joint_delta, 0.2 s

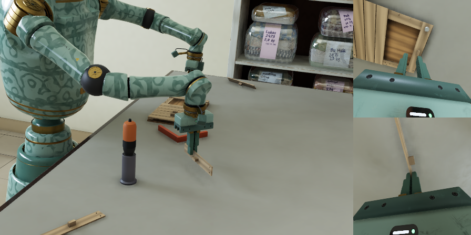R joints 67 17 -45 51 83 -114 -73, 629 -227 58, 2 2 -100, -76 -65 -2, 2. L joints 68 63 -71 95 111 -101 64, 471 378 80, -6 -5 -100, -6 100 -5, 24. Torso joints 291. Base. Camera 897 -1514 643, -23 91 -34, 96 26 6

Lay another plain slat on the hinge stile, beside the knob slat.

R483523524572540478589498 L519467493460572473555500 B500500500
